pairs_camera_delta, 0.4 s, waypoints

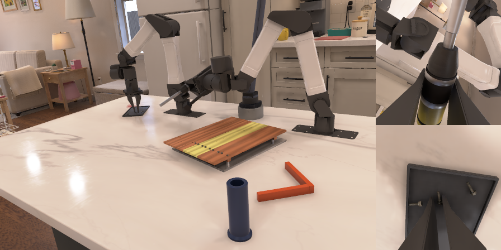R -240 -67 1488, 10 94 32, -97 17 -19, 11. L 3 -152 1235, -47 -21 86, -42 -80 -43, 31. Camera 411, -10 -94 -32

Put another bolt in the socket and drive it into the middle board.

R: position x=-2 y=-14 z=-12 rotation rx=+0.2 ry=-0.5 rz=+0.6 grip=+1 | L: position x=+0 y=+1 z=+0 rotation rx=+0.0 ry=+0.0 rz=-0.2 grip=-5
